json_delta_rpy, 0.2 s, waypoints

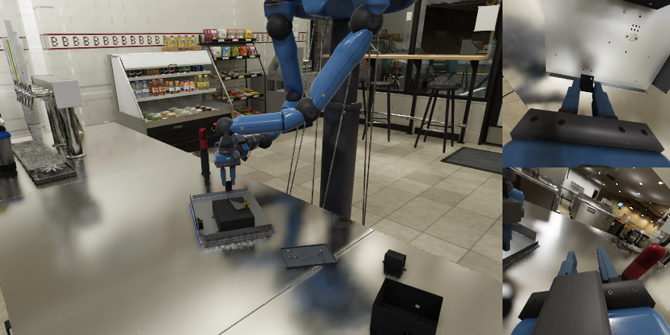R 417 -250 156, 97 -26 -2, -20 -79 58, 41. L 501 -84 73, 0 0 -100, 91 -42 0, 26. Base. Camera 1241 932 597, -61 -71 -35, -76 65 -3

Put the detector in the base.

{"right": {"position": {"x": -0.8, "y": -0.3, "z": 0.3}, "rotation": {"roll": 0.2, "pitch": 0.0, "yaw": 0.4}, "grip": 0.44}, "left": {"position": {"x": -1.3, "y": -1.5, "z": -8.0}, "rotation": {"roll": -0.1, "pitch": 0.4, "yaw": 0.3}, "grip": 0.00}, "base": {"forward": 0.0, "left": 0.1, "turn_left": 0.0}}
